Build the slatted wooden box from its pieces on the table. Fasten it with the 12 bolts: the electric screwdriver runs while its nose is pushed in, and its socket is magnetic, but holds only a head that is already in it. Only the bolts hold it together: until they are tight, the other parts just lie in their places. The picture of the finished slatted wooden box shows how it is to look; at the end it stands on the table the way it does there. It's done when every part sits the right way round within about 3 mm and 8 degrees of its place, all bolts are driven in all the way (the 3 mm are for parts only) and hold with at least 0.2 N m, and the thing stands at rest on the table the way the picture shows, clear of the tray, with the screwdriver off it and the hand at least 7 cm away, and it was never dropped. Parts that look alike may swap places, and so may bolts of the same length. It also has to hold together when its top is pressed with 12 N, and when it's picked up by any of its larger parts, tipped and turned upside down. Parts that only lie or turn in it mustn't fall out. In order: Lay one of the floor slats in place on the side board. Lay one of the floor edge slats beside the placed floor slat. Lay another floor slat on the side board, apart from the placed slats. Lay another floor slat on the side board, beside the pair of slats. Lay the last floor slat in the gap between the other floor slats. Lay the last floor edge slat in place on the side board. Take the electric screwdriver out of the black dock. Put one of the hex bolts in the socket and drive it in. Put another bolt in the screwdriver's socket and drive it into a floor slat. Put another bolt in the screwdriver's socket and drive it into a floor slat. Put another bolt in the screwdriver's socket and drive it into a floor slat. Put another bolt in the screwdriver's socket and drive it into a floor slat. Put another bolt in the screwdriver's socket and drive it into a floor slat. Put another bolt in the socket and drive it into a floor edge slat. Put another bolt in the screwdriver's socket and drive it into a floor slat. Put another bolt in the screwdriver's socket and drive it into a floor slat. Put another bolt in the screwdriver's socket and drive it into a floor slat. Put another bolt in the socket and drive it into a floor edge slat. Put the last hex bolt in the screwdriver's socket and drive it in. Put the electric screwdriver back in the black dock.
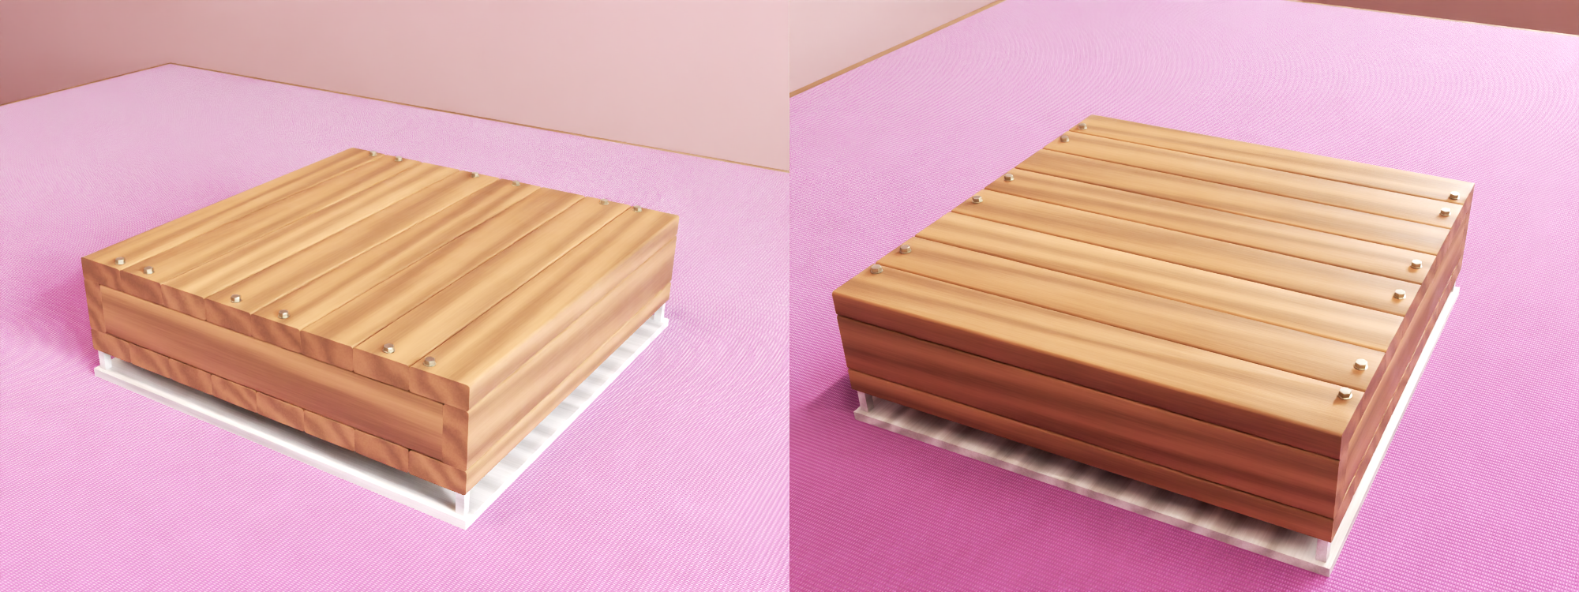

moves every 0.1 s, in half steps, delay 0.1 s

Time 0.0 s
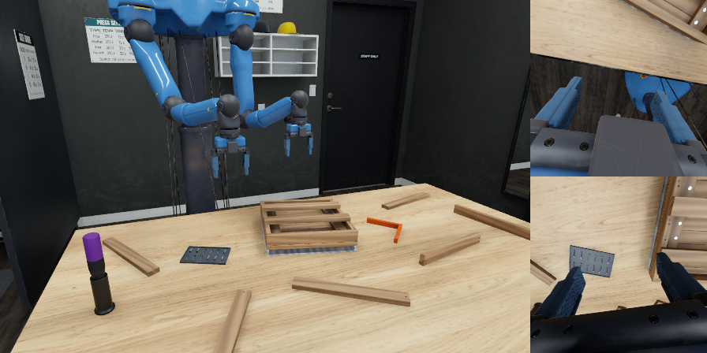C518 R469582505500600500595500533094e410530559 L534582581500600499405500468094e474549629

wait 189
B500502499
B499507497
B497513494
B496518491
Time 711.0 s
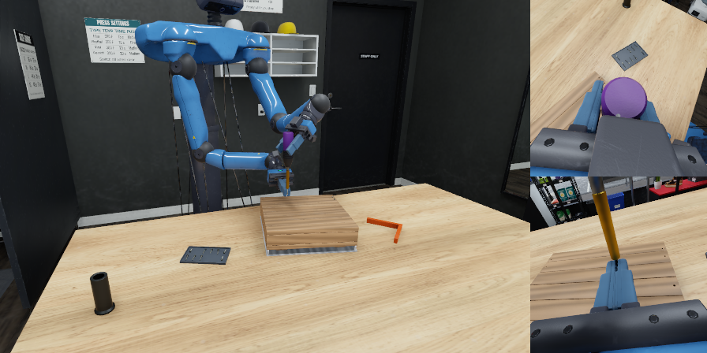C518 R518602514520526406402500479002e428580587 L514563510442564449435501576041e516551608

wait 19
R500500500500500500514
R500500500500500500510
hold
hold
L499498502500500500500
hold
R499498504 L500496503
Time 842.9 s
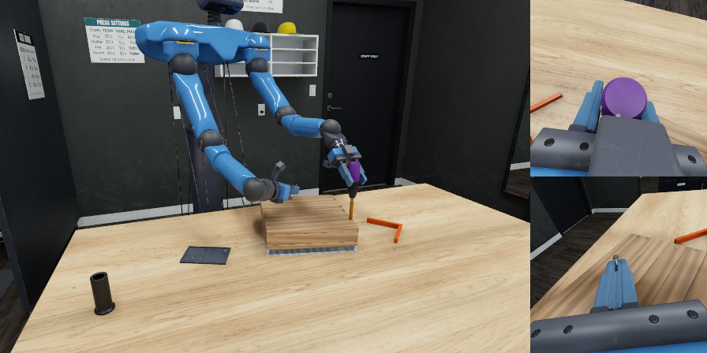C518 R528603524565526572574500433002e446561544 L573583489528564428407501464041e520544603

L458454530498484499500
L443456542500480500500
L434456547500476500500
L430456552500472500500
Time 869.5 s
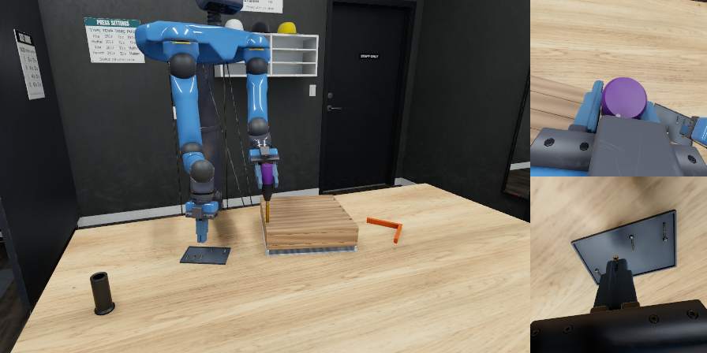C518 R446631477497599483598500482002e422576562 L501584483515563424402500481041e489557606

hold
hold
hold
hold
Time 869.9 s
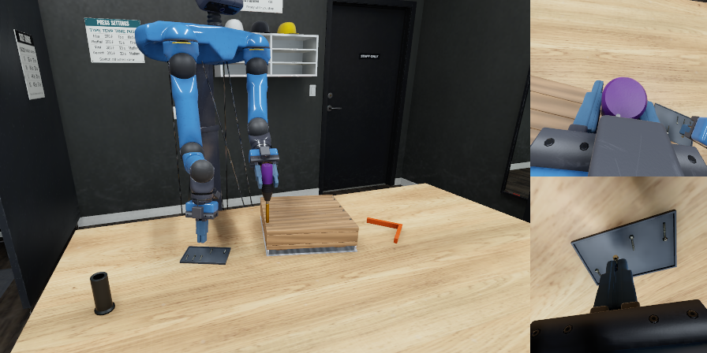C518 R446631477497599483598500482002e422576562 L501584483515563424402500481041e489557606

hold
hold
hold
hold
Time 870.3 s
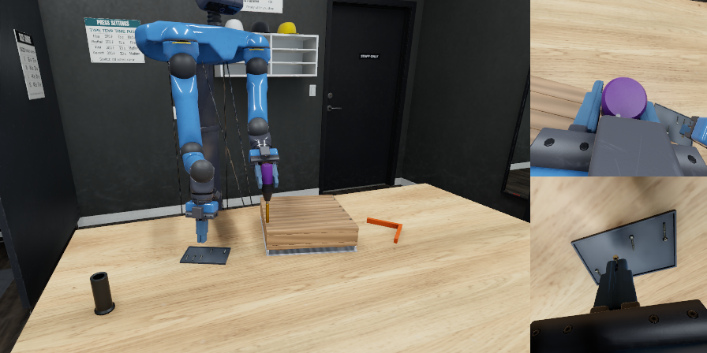C518 R446631477497599483598500482002e422576562 L501584483515563424402500481041e489557606

hold
hold
hold
hold
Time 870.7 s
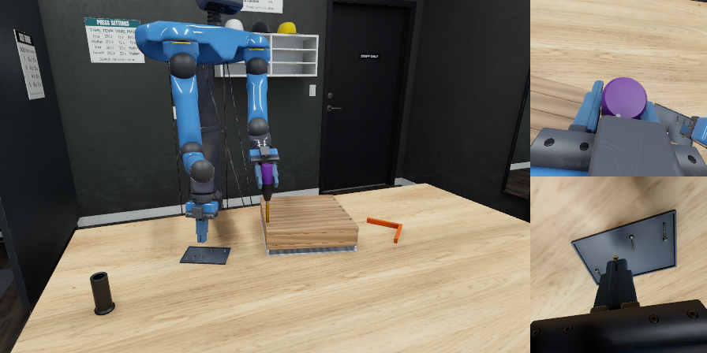C518 R446631477497599483598500482002e422576562 L501584483515563424402500481041e489557606

hold
hold
hold
hold
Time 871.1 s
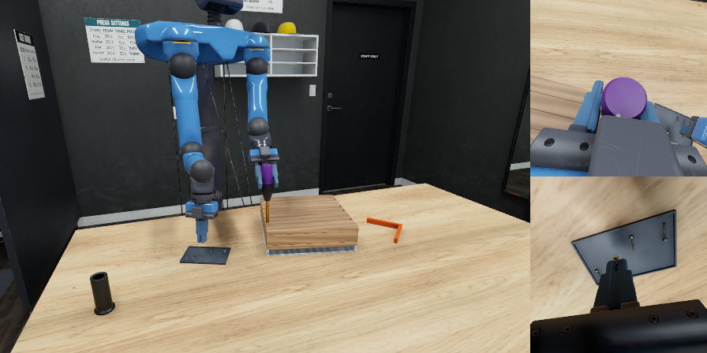C518 R446631477497599483598500482002e422576562 L501584483515563424402500481041e489557606

hold
hold
hold
hold
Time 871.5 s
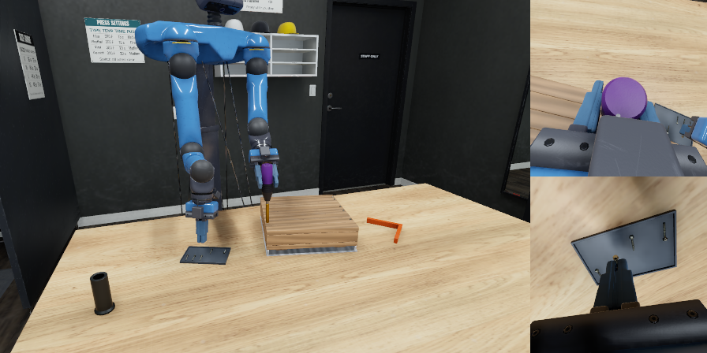C518 R446631477497599483598500482002e422576562 L501584483515563424402500481041e489557606

hold
hold
hold
hold
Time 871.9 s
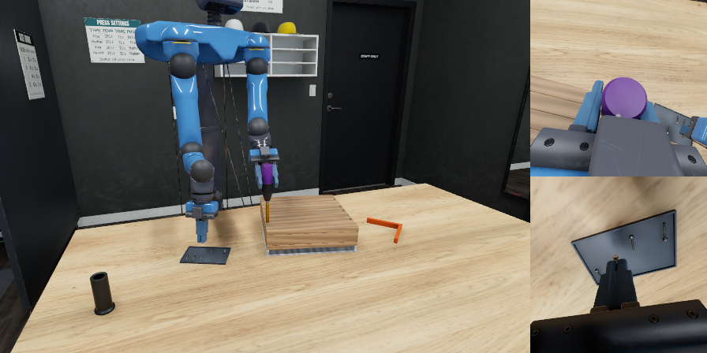C518 R446631477497599483598500482002e422576562 L501584483515563424402500481041e489557606

hold
hold
hold
hold
